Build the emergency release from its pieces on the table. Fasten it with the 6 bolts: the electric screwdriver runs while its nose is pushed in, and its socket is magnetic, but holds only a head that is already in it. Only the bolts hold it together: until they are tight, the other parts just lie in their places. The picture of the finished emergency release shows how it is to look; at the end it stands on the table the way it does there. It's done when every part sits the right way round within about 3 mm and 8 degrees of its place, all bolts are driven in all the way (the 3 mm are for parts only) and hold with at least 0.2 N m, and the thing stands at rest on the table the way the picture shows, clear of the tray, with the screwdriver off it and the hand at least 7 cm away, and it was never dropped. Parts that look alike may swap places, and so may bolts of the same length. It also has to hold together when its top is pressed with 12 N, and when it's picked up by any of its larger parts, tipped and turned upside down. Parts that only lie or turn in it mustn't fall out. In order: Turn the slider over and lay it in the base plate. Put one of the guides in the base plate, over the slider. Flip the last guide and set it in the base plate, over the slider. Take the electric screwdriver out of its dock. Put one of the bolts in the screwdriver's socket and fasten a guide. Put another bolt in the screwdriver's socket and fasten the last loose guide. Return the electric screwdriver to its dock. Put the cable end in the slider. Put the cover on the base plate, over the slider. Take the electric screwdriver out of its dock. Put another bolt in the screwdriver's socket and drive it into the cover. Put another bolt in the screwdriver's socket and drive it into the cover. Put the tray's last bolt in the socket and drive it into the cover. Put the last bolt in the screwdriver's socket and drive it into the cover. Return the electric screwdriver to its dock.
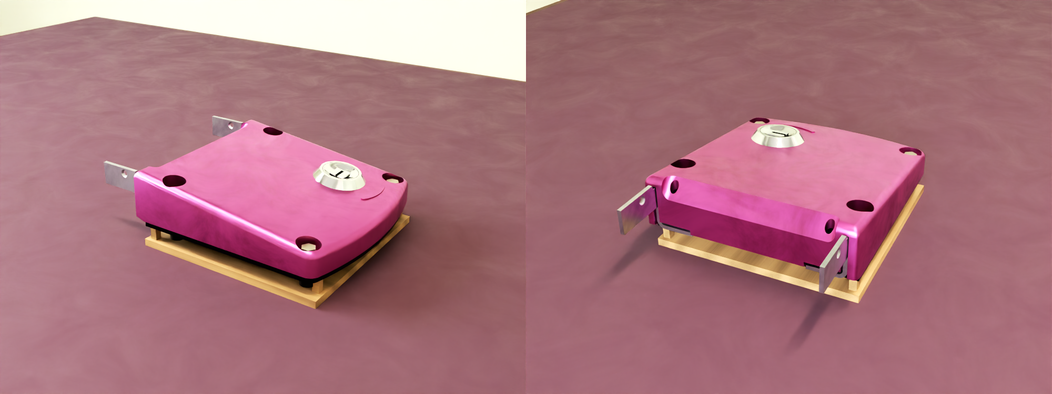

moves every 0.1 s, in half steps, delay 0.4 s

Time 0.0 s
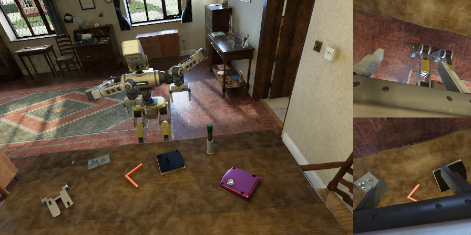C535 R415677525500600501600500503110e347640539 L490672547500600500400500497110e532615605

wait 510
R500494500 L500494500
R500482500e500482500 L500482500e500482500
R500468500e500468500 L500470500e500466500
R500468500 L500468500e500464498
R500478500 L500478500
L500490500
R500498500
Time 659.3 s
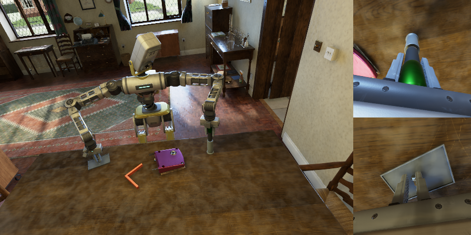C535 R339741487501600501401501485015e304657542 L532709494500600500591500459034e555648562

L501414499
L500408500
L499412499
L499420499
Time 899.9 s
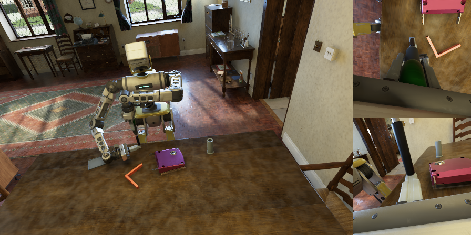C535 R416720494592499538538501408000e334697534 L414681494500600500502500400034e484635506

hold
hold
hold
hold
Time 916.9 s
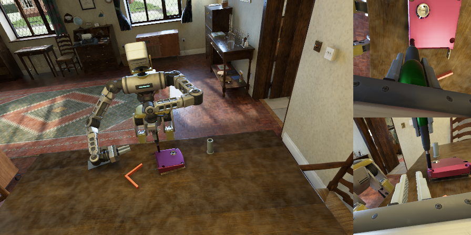C535 R400716488593499538538501407017e330692532 L446701490500600500502500400034e514647512

L500510500
L500516500
L500518500
hold
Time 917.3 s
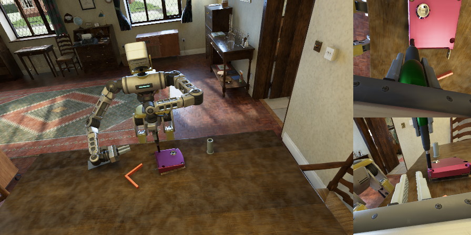C535 R400716488593499538538501407017e330692532 L446701490500600500502500400034e514647513

L502514500
hold
hold
hold
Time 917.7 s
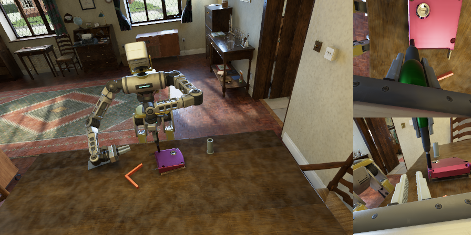C535 R400716488593499538538501407017e330692532 L446702490500600500502500400034e514648512

L502514500
hold
hold
L500514500
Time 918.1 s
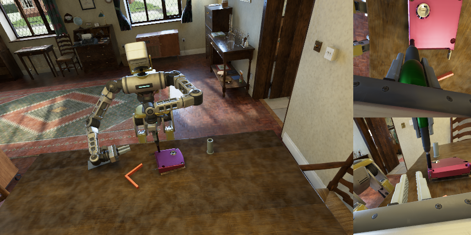C535 R400716488593499538538501407017e330692532 L446702490500600500502500400034e514648513

hold
L502514500
L502514500
L502514500
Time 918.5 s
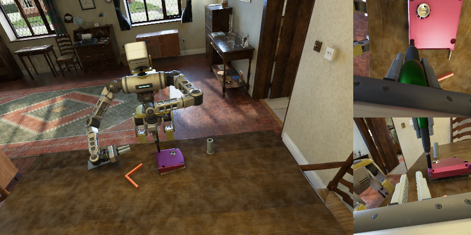C535 R400716488593499538538501407017e330692532 L446702490500600500502500400034e514648513

L502514500
hold
L500514500
hold
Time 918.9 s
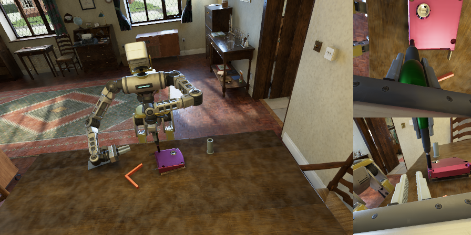C535 R400716488593499538538501407017e330692532 L446703490501600500502500400034e514648512

L500514500
L502514500
L502514500
hold
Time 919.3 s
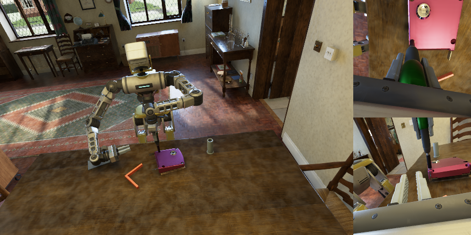C535 R400716488593499538538501407017e330692532 L446703490500600500502500400034e514649512

hold
L500514500
L500514500500502500500
hold
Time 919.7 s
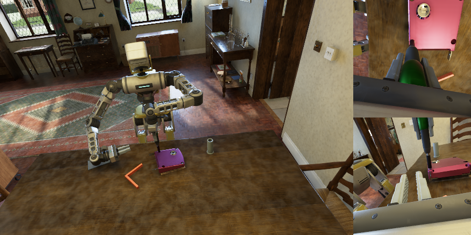C535 R400716488593499538538501407017e330692532 L446703490500600500502500400034e514649513

L502514500
hold
hold
hold
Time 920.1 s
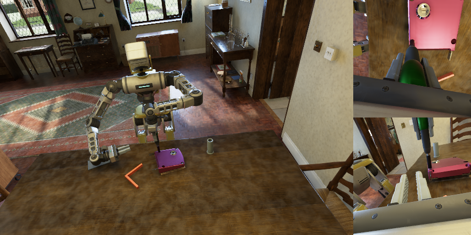C535 R400716488593499538538501407017e330692532 L446703490500600500502500400034e514649512

hold
Le500532502
Re496500497
hold
hold
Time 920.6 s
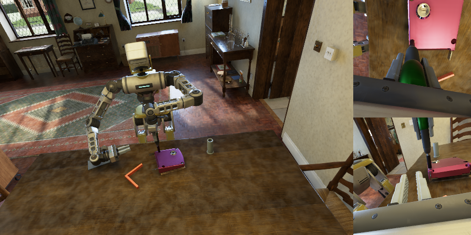C535 R400716488593499538538501407017e330692532 L446703490500600500502500400034e514649513

hold
hold
hold
hold
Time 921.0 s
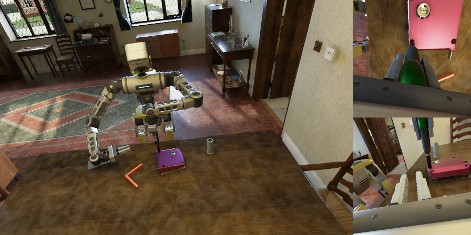C535 R400716487593499538538501407017e329692532 L446703490500600500501500400034e514651513

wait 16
L500512500
L502504502
L502496502
L502490502
L502488502
L500482500
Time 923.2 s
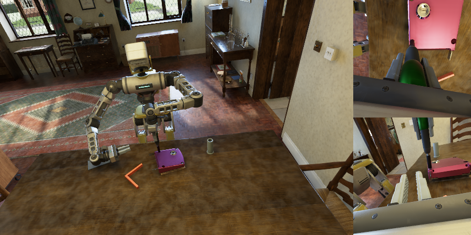C535 R400716488593499538538501407017e329692532 L446703490500600500501500400034e514652513

L500476500
L500472500
L500466500
L500458500
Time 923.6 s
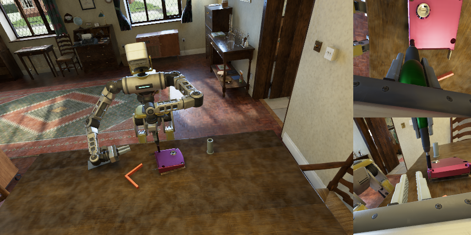C535 R400716487593499538538501407017e329692532 L446702490500600500502500400034e514651513

L498454500
L498462500
L498474498
L500488498
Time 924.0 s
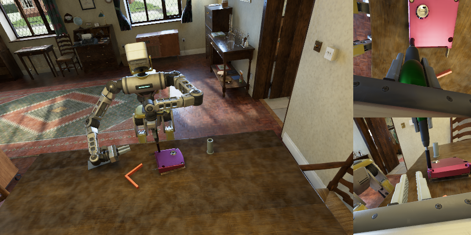C535 R400716487593499538538501407017e329692532 L446695490500600500501500400034e514647512

L500496500
hold
hold
hold
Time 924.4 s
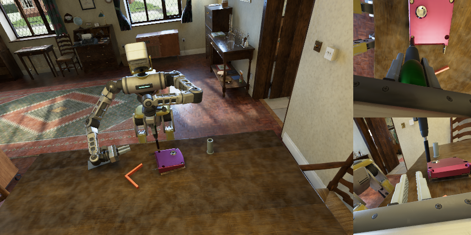C535 R400716487593499538538501407017e329692532 L445688489500600500502500400034e513644512

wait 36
L502492500
L504480501500498500500
L518470501500492500500
L553472501500480500500
L583478503500470500500
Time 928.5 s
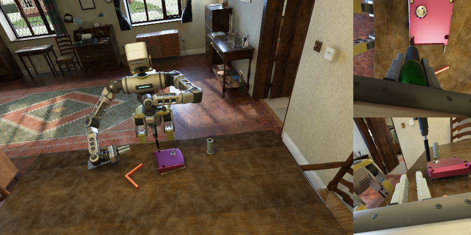C535 R400716487593499538538501407017e329692532 L446688490500600500501500400034e513644512

L599482505500464500500e577488548
Re500502500 L601482506500462500500e577476558
L603484506500462500500
L604486506502462500500
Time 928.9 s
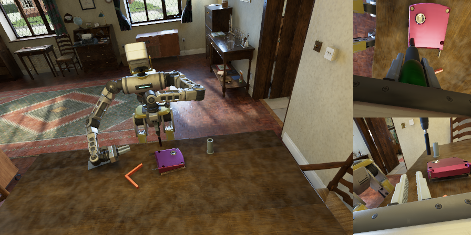C535 R400716487593499538538501407017e329692532 L456683490500600500515500401034e521642516

L605482504500462500500
L603486506500462498500
L599486505500462498500
L599486505500462500500
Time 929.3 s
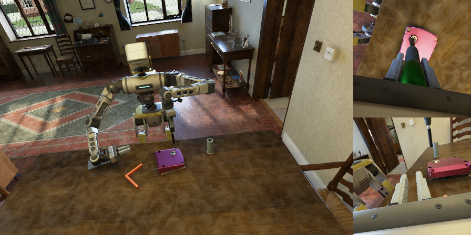C535 R400716487593499538538501407017e329692532 L478679491499600500542500409034e538639530

L599488505500460500500e534496563
Re502500498 L598488507500460498500
L599486505500462498500
L598486507500464500500
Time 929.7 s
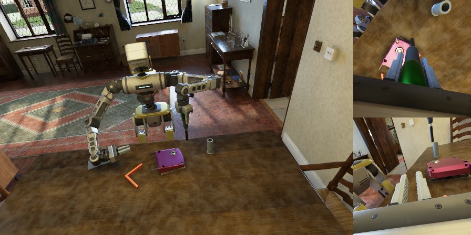C535 R400716487593499538538501407017e329692532 L497677492500600500563500423034e546639540

L592490508500466500500
L572494505500472500500
L540508501500484498500
L514518499
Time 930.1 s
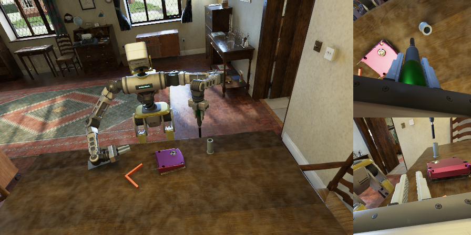C535 R400716487593499538538501407017e329692532 L519675493500600500583500444034e552638553

L502512498
hold
hold
hold
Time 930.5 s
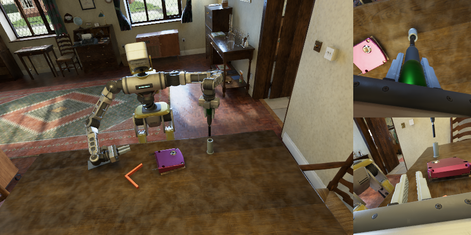C535 R400716488593499538538501407017e330692532 L532675494500600500591500459034e554639560

hold
E512495
E539486
E572474
E599464
E608461
